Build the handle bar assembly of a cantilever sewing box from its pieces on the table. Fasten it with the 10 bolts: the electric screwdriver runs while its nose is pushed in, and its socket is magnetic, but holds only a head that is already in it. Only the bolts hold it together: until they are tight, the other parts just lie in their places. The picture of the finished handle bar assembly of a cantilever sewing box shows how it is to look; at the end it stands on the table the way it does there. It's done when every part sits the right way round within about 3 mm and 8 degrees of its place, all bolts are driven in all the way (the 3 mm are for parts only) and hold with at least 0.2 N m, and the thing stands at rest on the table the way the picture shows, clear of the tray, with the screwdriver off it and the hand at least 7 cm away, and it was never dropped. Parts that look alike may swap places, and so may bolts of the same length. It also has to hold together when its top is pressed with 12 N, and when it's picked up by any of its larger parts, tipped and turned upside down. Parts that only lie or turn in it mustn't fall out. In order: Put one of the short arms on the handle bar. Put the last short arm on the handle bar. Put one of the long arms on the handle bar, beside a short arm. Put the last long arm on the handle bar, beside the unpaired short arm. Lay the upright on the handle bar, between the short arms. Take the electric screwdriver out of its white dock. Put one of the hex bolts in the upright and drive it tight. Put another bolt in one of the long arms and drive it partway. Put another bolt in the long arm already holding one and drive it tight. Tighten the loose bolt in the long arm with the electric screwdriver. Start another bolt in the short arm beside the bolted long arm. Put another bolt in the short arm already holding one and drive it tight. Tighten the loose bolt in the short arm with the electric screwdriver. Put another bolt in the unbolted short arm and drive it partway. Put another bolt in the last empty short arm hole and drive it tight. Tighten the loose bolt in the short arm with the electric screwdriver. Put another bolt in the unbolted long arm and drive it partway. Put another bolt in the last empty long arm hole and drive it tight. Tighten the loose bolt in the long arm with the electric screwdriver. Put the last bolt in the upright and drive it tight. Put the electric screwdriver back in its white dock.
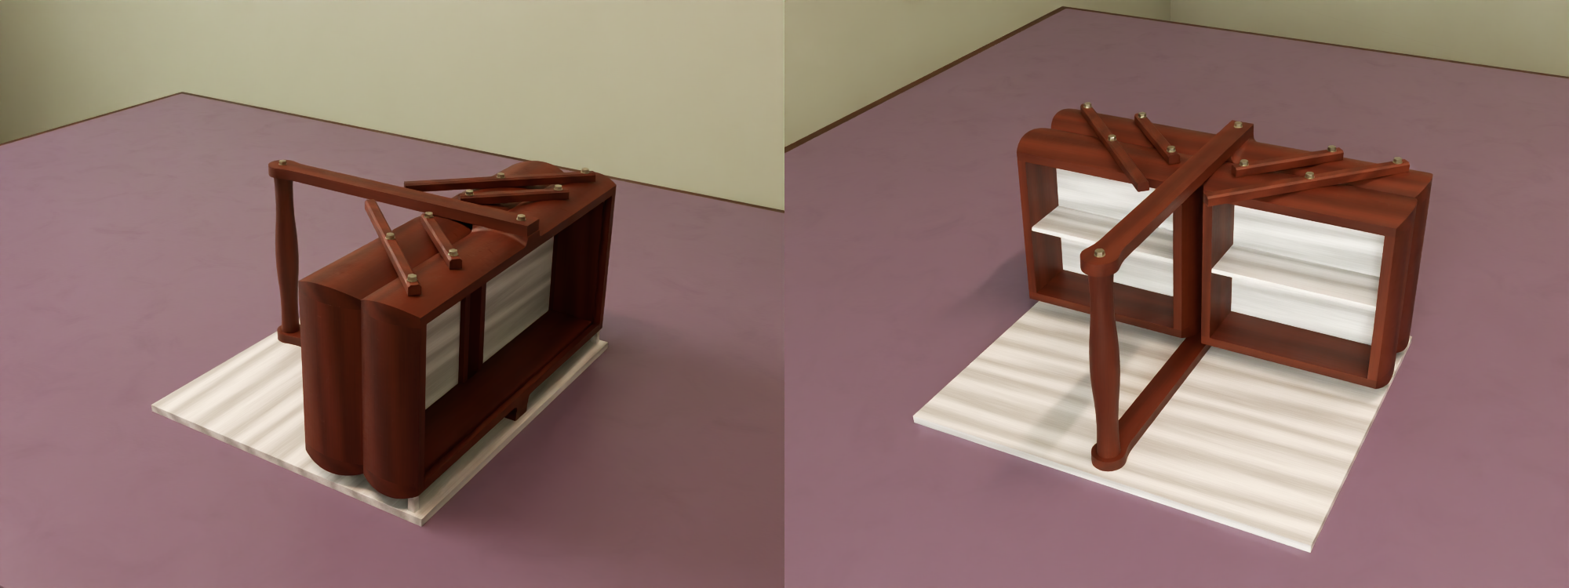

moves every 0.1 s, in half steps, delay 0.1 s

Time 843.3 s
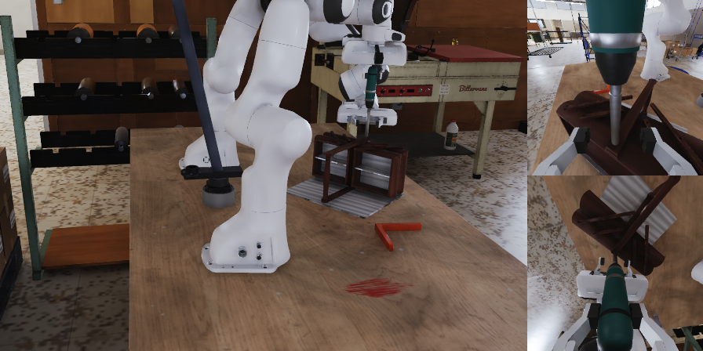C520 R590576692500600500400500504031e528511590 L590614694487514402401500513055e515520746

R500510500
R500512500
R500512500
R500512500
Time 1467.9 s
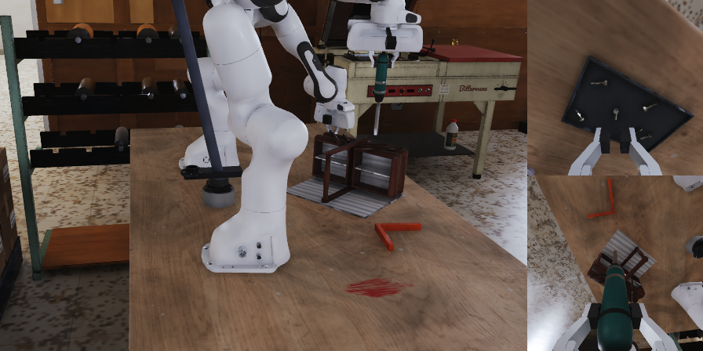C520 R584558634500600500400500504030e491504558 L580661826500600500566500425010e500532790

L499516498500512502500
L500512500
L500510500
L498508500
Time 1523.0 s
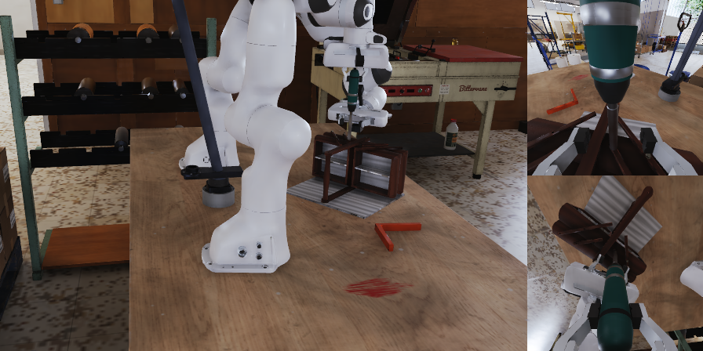C520 R575577686500600500400500504030e517506582 L575612687454514412411500546055e515522754

hold
R500508500 L502498507
L508494517
R500508500 L518490535
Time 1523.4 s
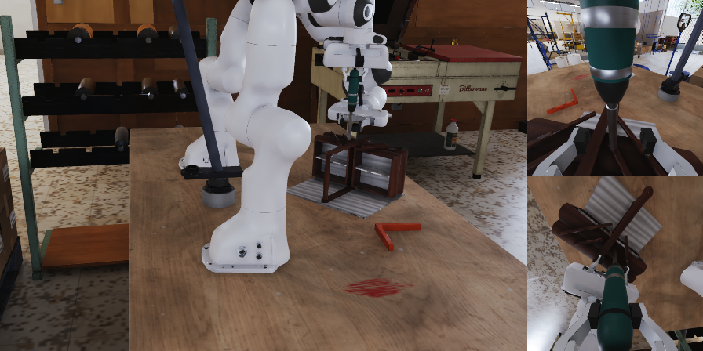C520 R575578686500600499400500504030e517506582 L575612688454514412411500546055e515522754

L524486551500500498500
R500508500 L523496574498502483500
L515510588494506466500
R500510500 L508520584492510451500
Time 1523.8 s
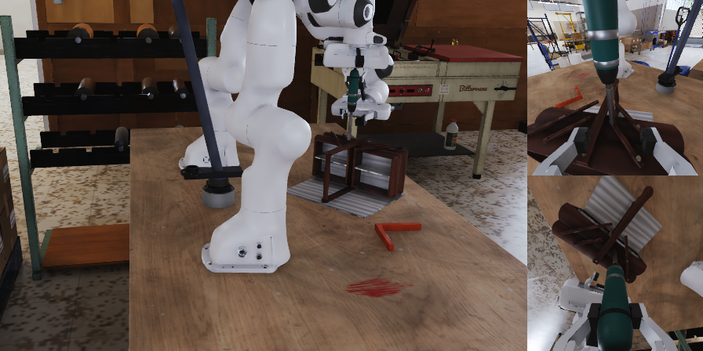C520 R575578686500600499400500504030e517506582 L579610698454516412412505547055e515522757

L502524566490514442500
L499524553491516438500
L498524549492518440500
L498522549492520440500
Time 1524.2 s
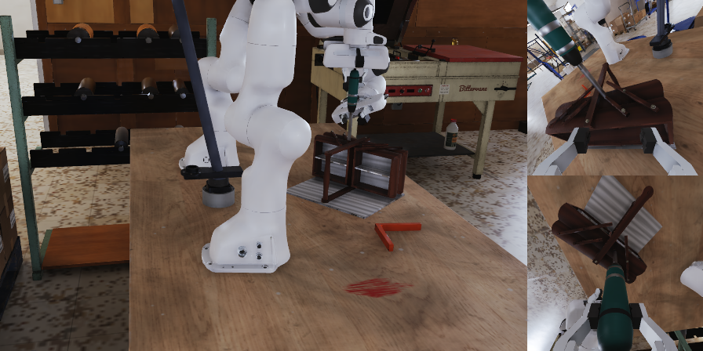C520 R575578686500600499400500504030e517506582 L580615715456530415429547553055e513522761

L500522548494522441500
L500522549494524443500
L500520548494526443500
R500510500 L500522549495528445500
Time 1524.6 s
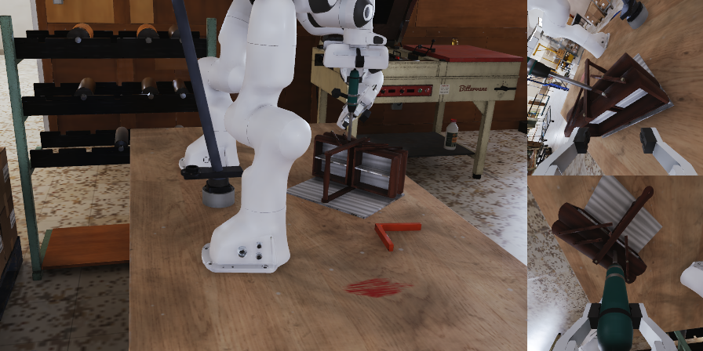C520 R575578686500600499400500503030e517506582 L580620725458544420466574558055e510520762

L500520548495530445460
L498522547495532445460
L498522549497532448460
L498522549498534450469
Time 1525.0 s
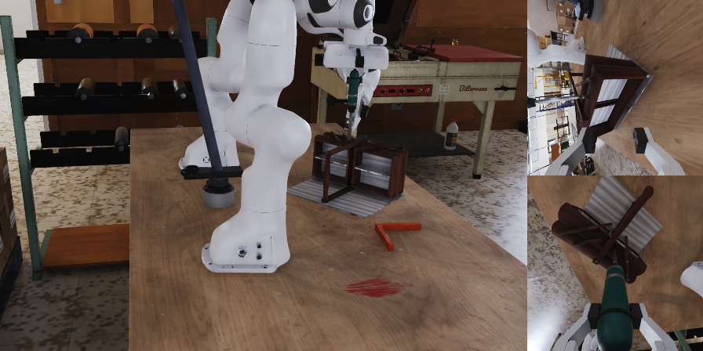C520 R575578686500600499400500504030e517506582 L579625736462557427512581557033e508519763

L500520549498536450500
R499510498 L500520549498540450500
L498522549498542452500
L498522549499542454500
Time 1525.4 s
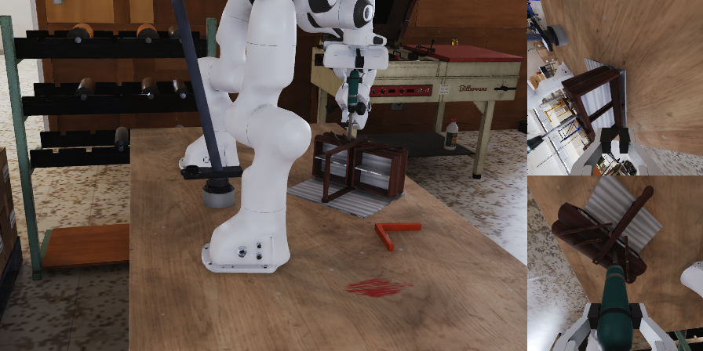C520 R574578686500600500400500504030e517506582 L579629746466569436556570545008e505518764

R500510500 L500520549501542455500
L499520551501544455500
R500512500 L498522549503546457500
L498522549502548459500
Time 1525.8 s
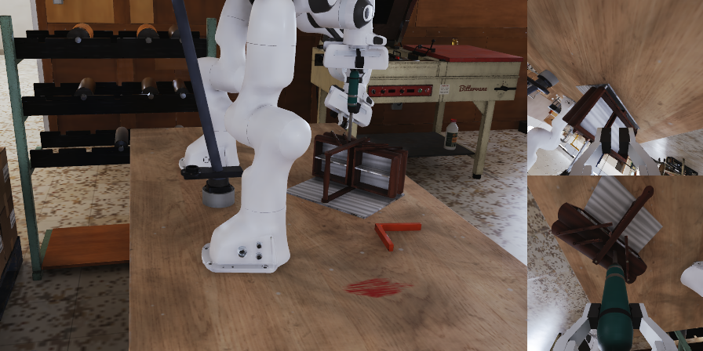C520 R575578686500600500400500504030e517506582 L579633756471578444584549524008e503517765

L500518549503550462500e488500514
L499520553505550464500
L499520551505552464500
L500520549506552467500
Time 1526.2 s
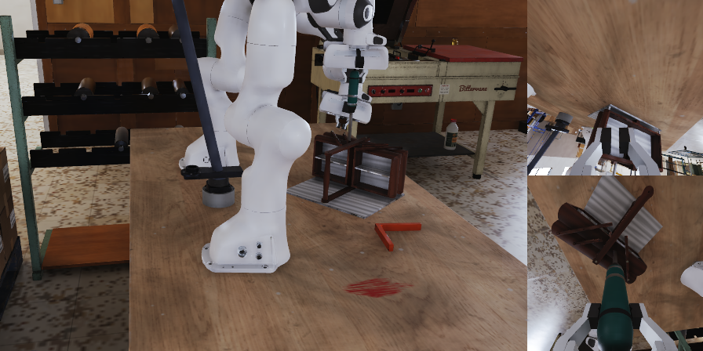C520 R575578686500600500400500504030e517506582 L579638768477587457597519486008e501517768

L497518551508552469500
L499520551508554469500
L501522552509556471500
L501522552511556474500
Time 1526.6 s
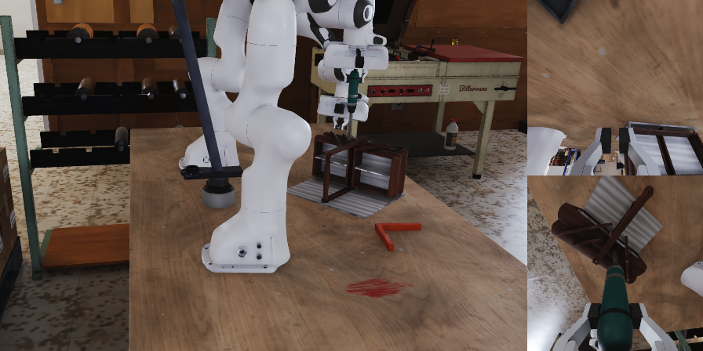C520 R575578686500600499400500504030e517506582 L579642777483593467588500453008e499517770

L497522551510556476500
L497522551512556478500
L498522549514558479500
L499520551513558481500
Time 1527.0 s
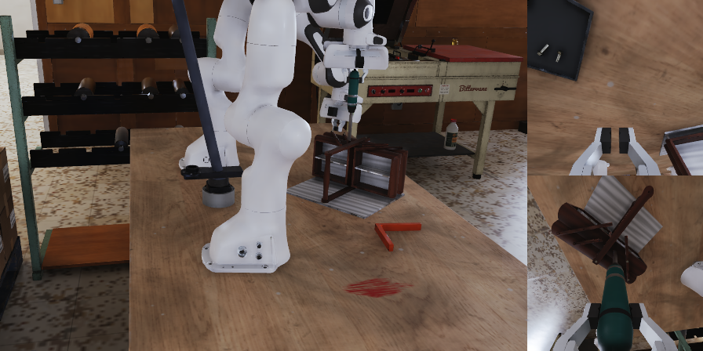C520 R575578686500600500400500504030e517506582 L579647789490598482554490417008e498519774

L499522553515558483500
L500524558514558485500
L498528565516554487500
L496534565513540491500
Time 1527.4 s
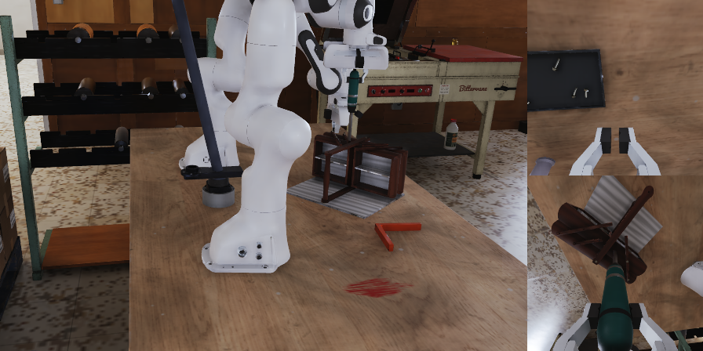C520 R575578686500600500400500504030e517506582 L579651799496600493518494402008e498521778

L499538551508524494500
L500536531505510497500
L499530510502502500500
L502518500
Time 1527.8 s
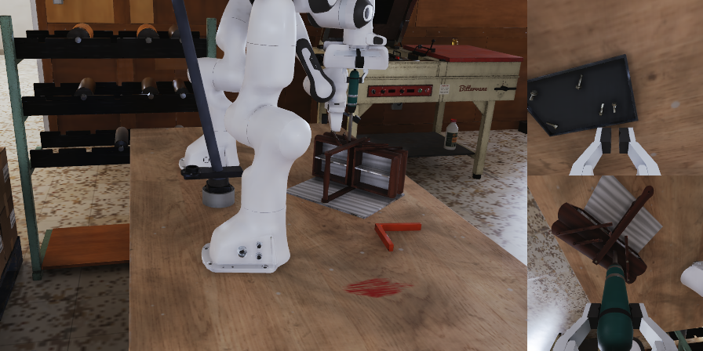C520 R575578686500600500400500504030e517506582 L579659811500600500496500400008e499527785

hold
hold
hold
hold
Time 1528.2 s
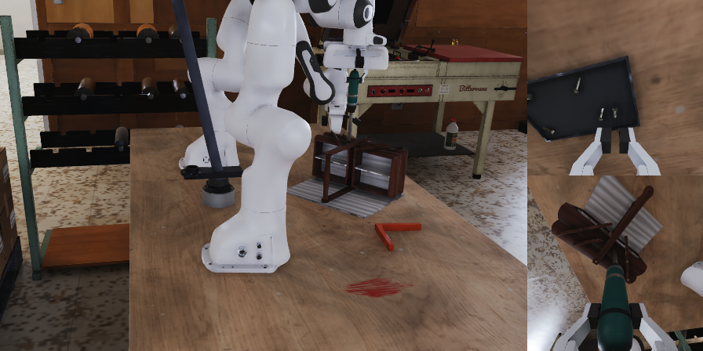C520 R575578686500600499400500504030e517506582 L579660811499600500496500400008e501528786

hold
hold
hold
hold
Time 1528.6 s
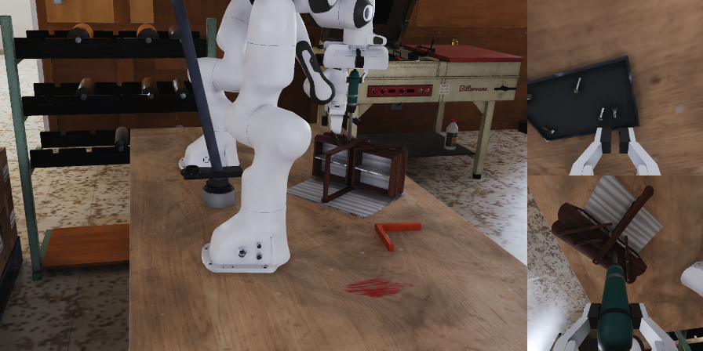C520 R575578686500600499400500504030e517506582 L579660811499600500496500400008e501528786

hold
hold
hold
hold
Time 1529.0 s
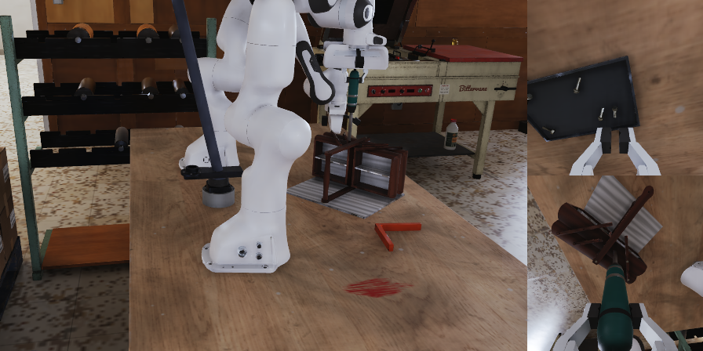C520 R575578686500600499400500504030e517506582 L579660811499600500496500400008e501528786

hold
hold
hold
hold
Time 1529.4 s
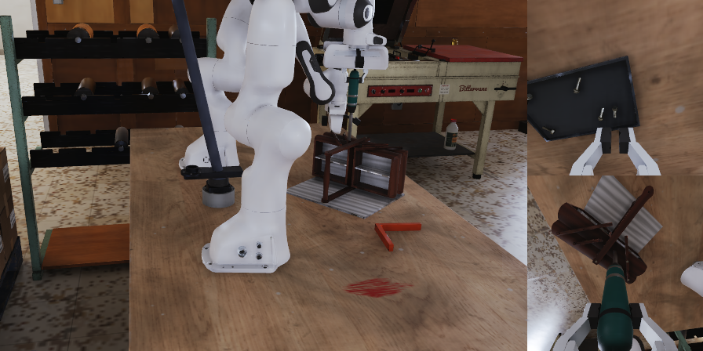C520 R575578686500600499400500504030e517506582 L579660811499600500496500400008e501528786

hold
hold
hold
hold
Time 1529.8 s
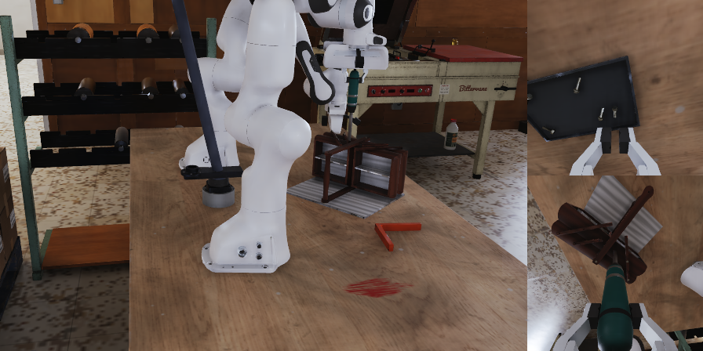C520 R575578686500600499400500504030e517506582 L579660811499600500496500400008e501528786

hold
hold
hold
hold
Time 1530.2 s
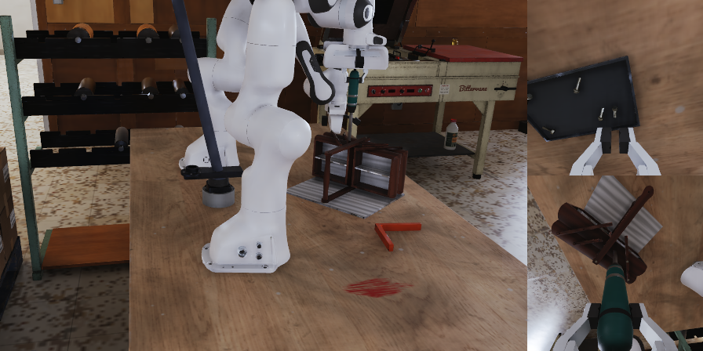C520 R575578686500600499400500504030e517506582 L579660811499600500496500400008e501528786

hold
hold
hold
hold
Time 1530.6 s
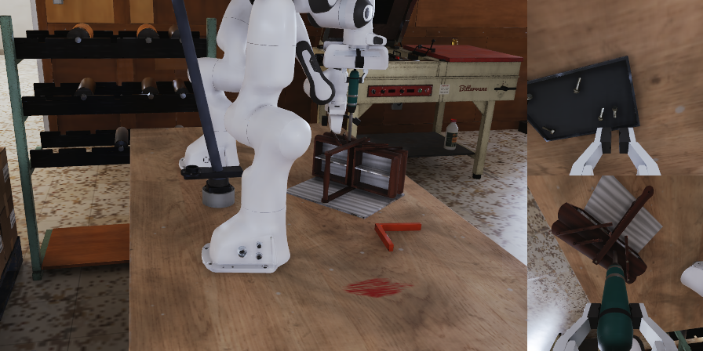C520 R575578686500600499400500504030e517506582 L579660811499600500496500400008e501528786

hold
hold
hold
hold
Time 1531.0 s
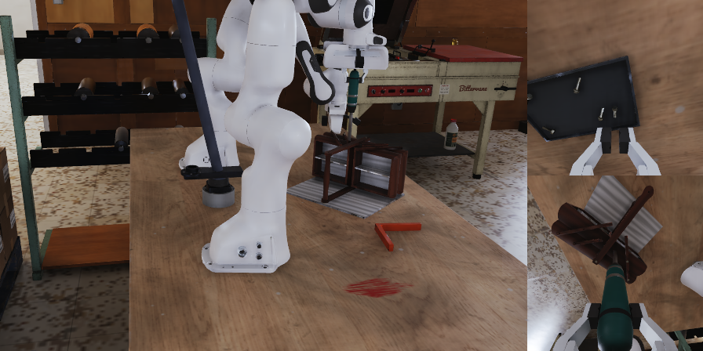C520 R575578686500600499400500504030e517506582 L579660811499600500496500400008e501528786

hold
hold
hold
hold
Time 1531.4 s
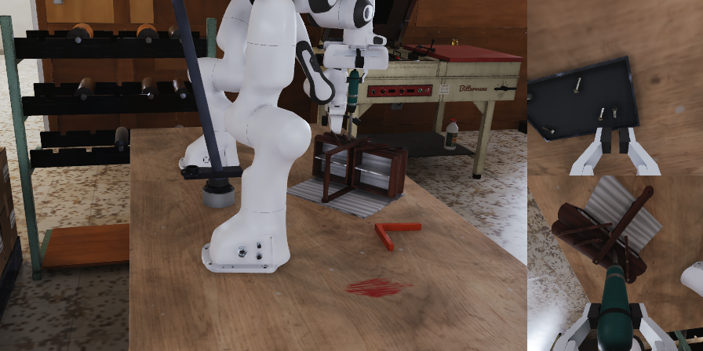C520 R575578686500600499400500504030e517506582 L579660811499600500496500400008e501528786

hold
hold
hold
hold
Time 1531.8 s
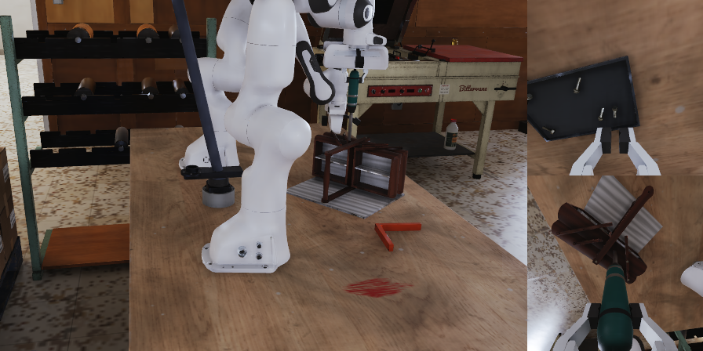C520 R575578686500600499400500504030e517506582 L579660811499600500496500400008e501528786

hold
hold
hold
hold
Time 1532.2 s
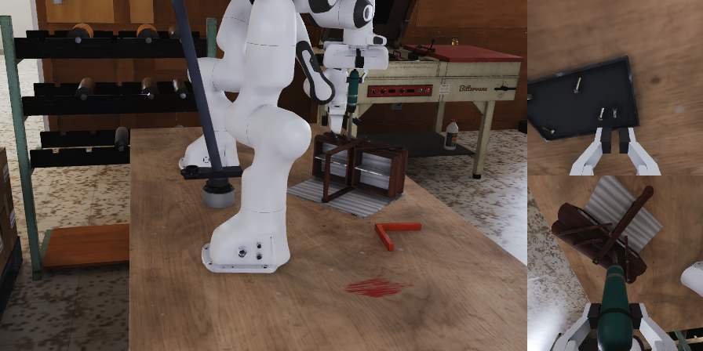C520 R575578686500600499400500504030e517506582 L579660811499600500496500400008e501528786

hold
hold
hold
hold
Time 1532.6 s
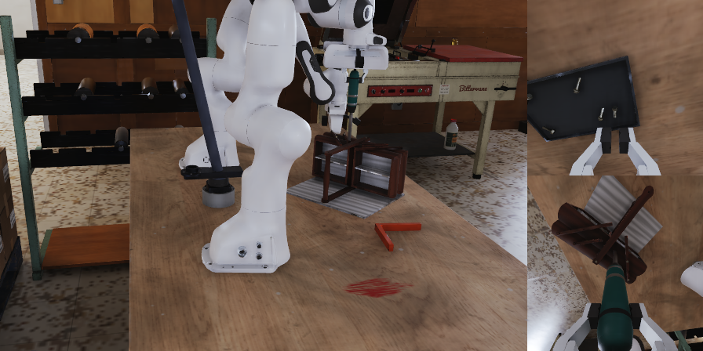C520 R575578686500600499400500504030e517506582 L579660811499600500496500400008e501528786

hold
hold
hold
hold
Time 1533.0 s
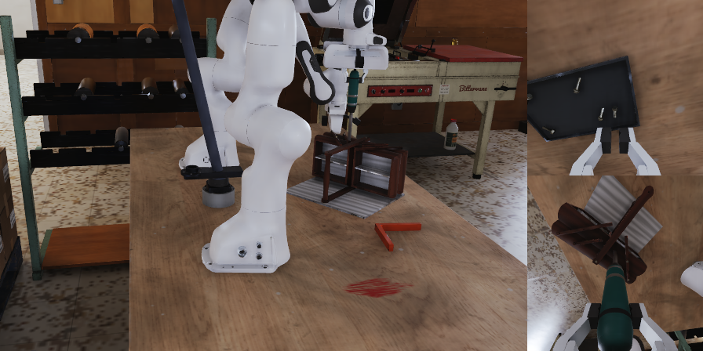C520 R575578686500600499400500504030e517506582 L579660811499600500496500400008e501528786

hold
hold
hold
hold
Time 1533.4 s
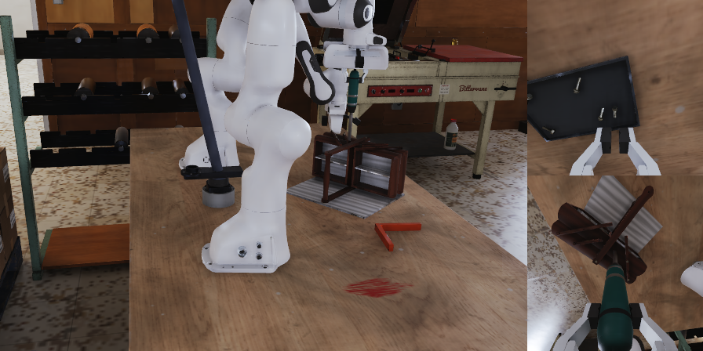C520 R575578686500600499400500504030e517506582 L579660811499600500496500400008e501528786

hold
hold
hold
hold
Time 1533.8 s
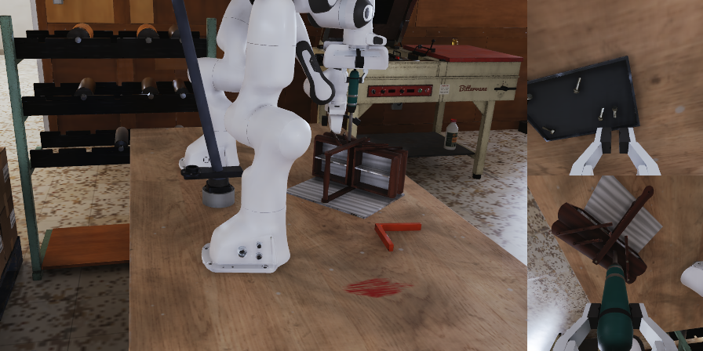C520 R575578686500600499400500504030e517506582 L579660811499600500496500400008e501528786

hold
hold
hold
hold
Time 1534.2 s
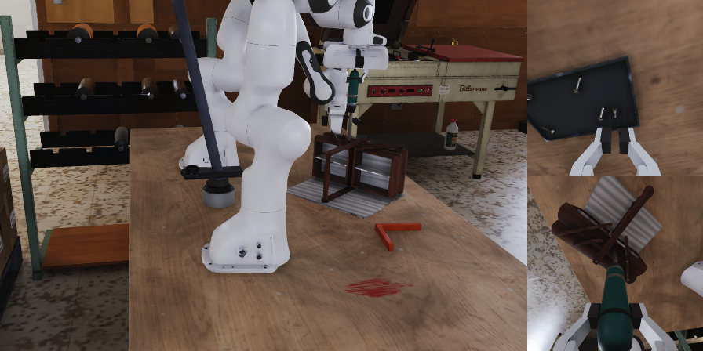C520 R575578686500600499400500504030e517506582 L579660811499600500496500400008e501528786

hold
hold
hold
hold
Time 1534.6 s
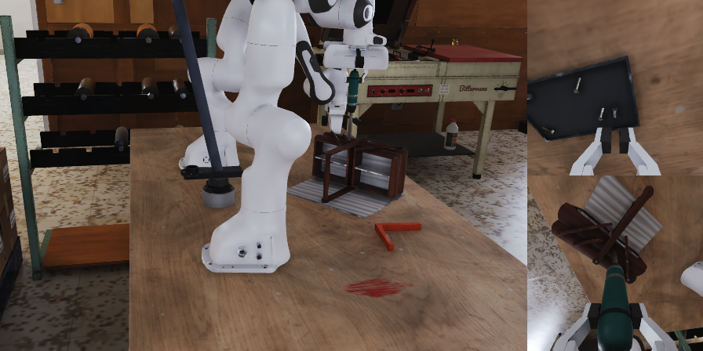C520 R575578686500600499400500504030e517506582 L579660811499600500496500400008e501528786

hold
hold
hold
hold
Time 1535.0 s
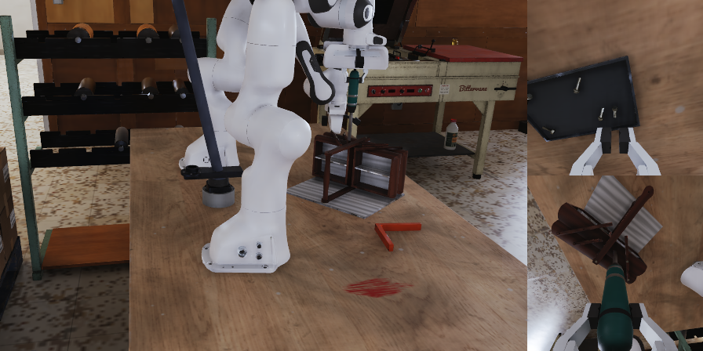C520 R575578686500600499400500504030e517506582 L579660811499600500496500400008e501528786

hold
hold
hold
hold
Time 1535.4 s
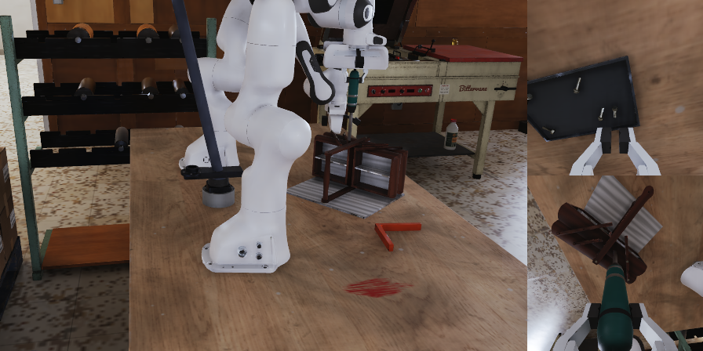C520 R575578686500600499400500504030e517506582 L579660811499600500496500400008e501528786

hold
hold
hold
hold
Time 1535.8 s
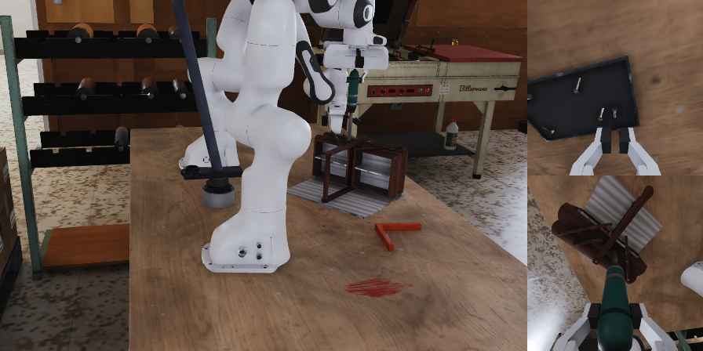C520 R575578686500600499400500504030e517506582 L579660811499600500496500400008e501528786

hold
hold
hold
hold
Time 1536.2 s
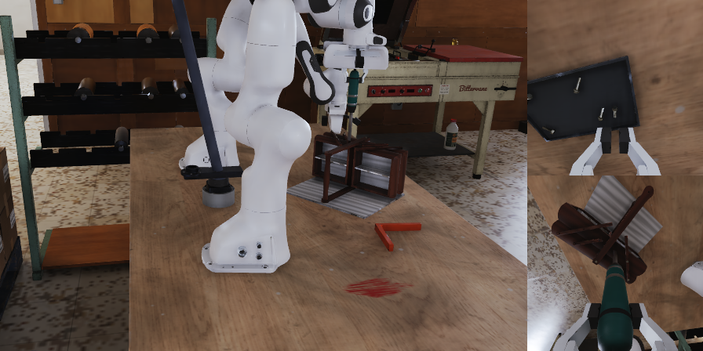C520 R575578686500600499400500504030e517506582 L579660811499600500496500400008e501528786

hold
hold
hold
hold
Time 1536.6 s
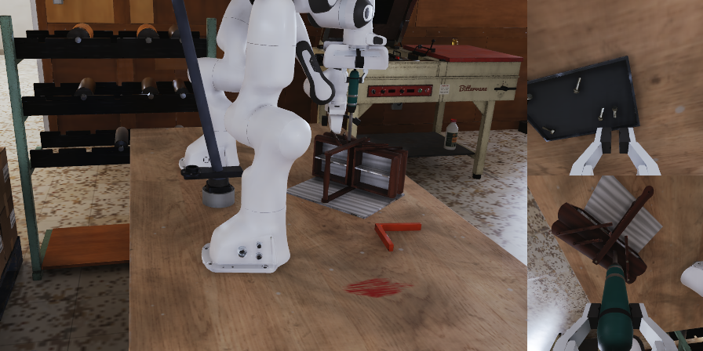C520 R575578686500600499400500504030e517506582 L579660811499600500496500400008e501528786

hold
hold
hold
hold
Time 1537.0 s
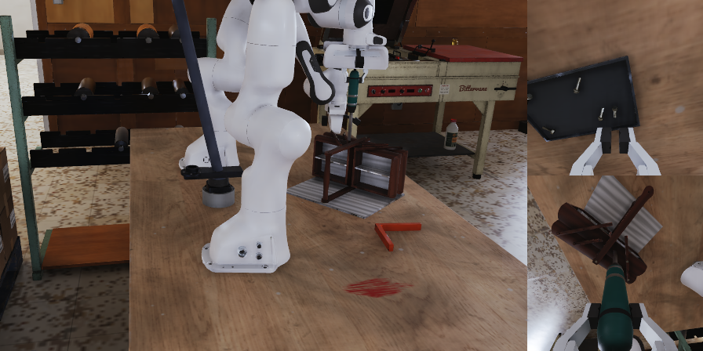C520 R575578686500600499400500504030e517506582 L579660811499600500496500400008e501528786

hold
hold
hold
hold
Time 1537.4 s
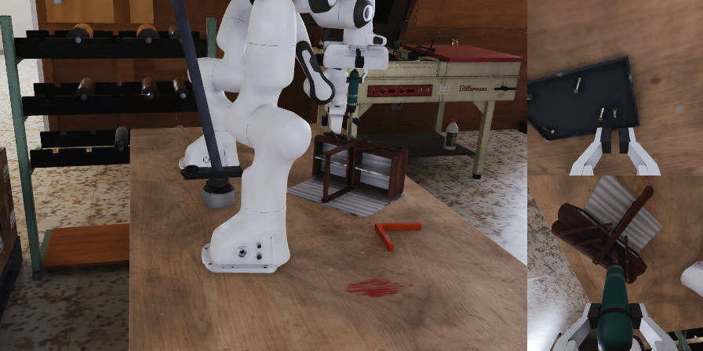C520 R575578686500600499400500504030e517506582 L579660811499600500496500400008e501528786

hold
hold
hold
hold
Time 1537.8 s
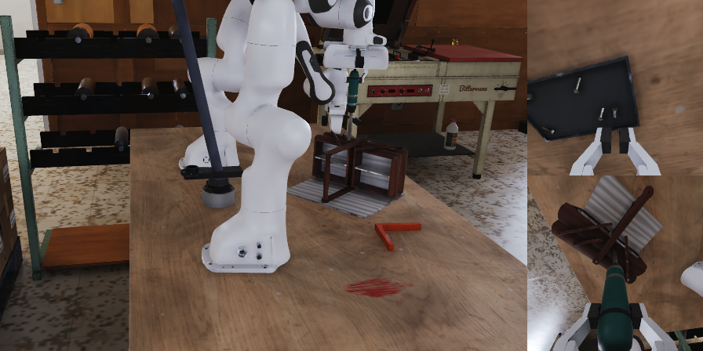C520 R575578686500600499400500504030e517506582 L579660811499600500496500400008e501528786

hold
hold
hold
hold
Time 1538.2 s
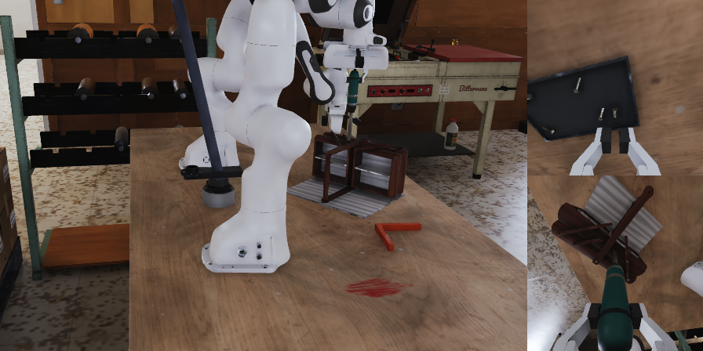C520 R575578686500600499400500504030e517506582 L579660811499600500496500400008e501528786

hold
hold
hold
hold
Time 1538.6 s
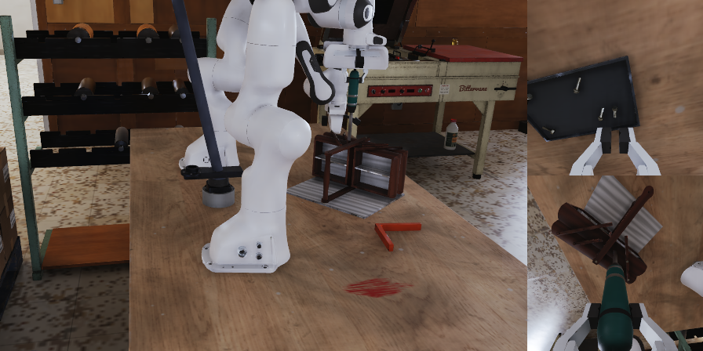C520 R575578686500600499400500504030e517506582 L579660811499600500496500400008e501528786

hold
hold
hold
hold
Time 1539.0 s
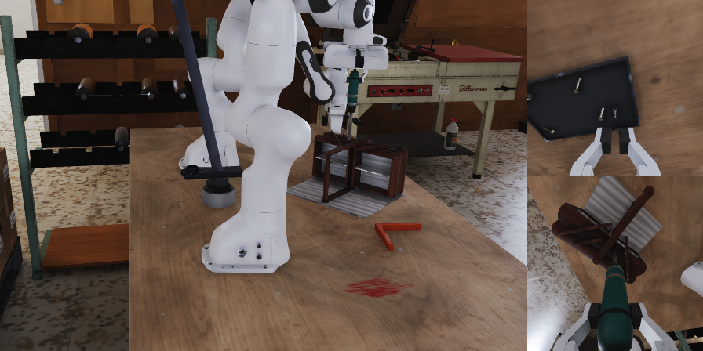C520 R575578686500600499400500504030e517506582 L579660811499600500496500400008e501528786

hold
hold
hold
hold
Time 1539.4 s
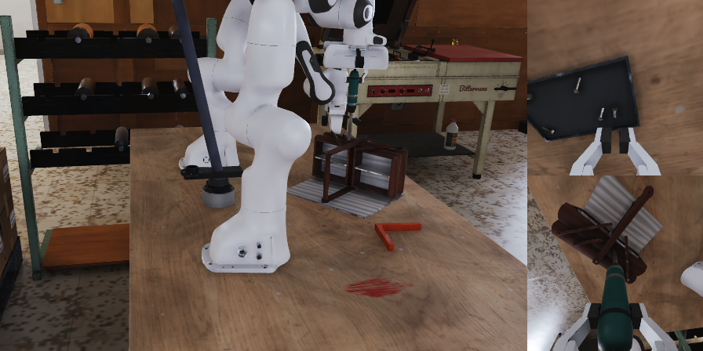C520 R575578686500600499400500504030e517506582 L579660811499600500496500400008e501528786

hold
hold
hold
hold
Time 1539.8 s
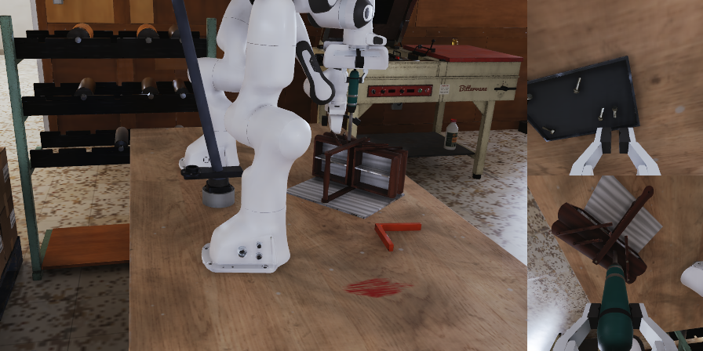C520 R575578686500600499400500504030e517506582 L579660811499600500496500400008e501528786

hold
hold
hold
hold
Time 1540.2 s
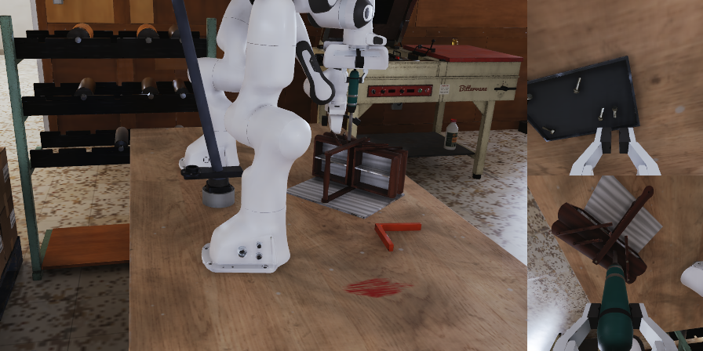C520 R575578686500600499400500504030e517506582 L579660811499600500496500400008e501528786

hold
hold
hold
hold
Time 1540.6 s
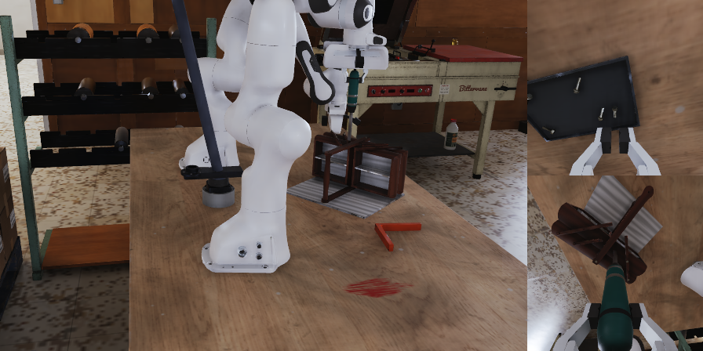C520 R575578686500600499400500504030e517506582 L579660811499600500496500400008e501528786

hold
hold
hold
hold
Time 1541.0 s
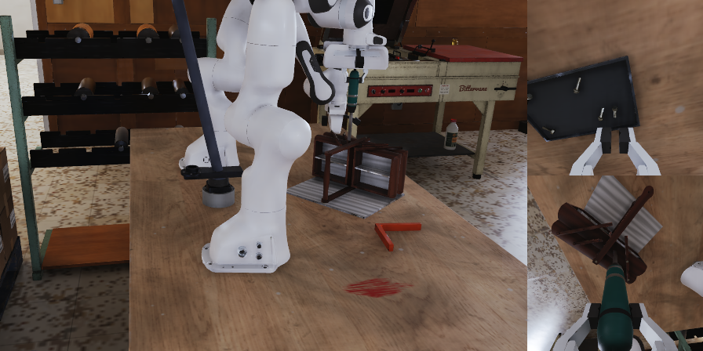C520 R575578686500600499400500504030e517506582 L579660811499600500496500400008e501528786

hold
hold
hold
hold
